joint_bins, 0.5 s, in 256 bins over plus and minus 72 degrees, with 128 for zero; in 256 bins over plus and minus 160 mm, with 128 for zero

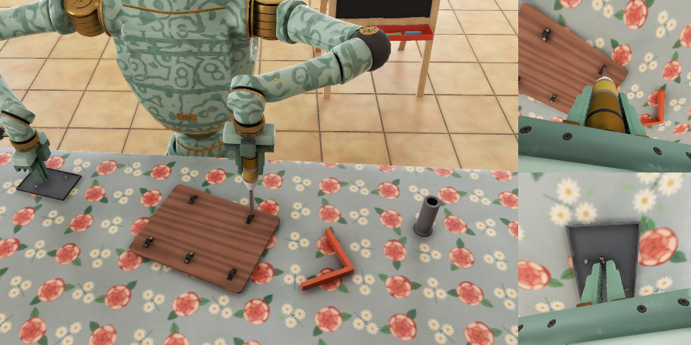R joints 76 82 -95 124 93 -81 -19, 356 -376 24, 0 1 -100, -100 4 0, 8. L joints 114 51 -104 119 125 -99 98, 446 214 185, 1 0 -100, 0 100 0, 37. Torso joints 263. Base. Camera 1279 308 1012, -70 -6 -71, -8 100 -1

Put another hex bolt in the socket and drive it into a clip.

126 127 127 127 125 131 127 20 127 128 128 129 126 129 128 62 128 128 128 128
